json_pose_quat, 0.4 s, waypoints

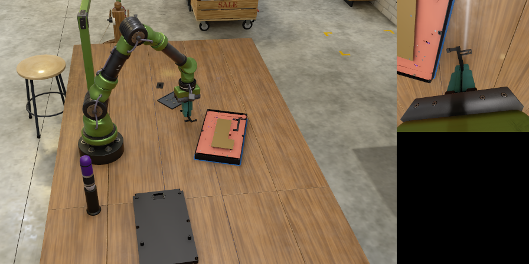R 345 129 824, 0 0 -100, -97 -25 0, 7. Camera 143 -1389 1902, 13 78 -61, 99 -14 3
{"arm": {"position": [0.345, 0.129, 0.824], "rotation": [0.002, -0.790, 0.614, 0.000], "gripper": 0.007}}

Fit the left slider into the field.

{"arm": {"position": [0.357, 0.127, 0.825], "rotation": [0.002, -0.624, 0.781, 0.000], "gripper": 0.004}}
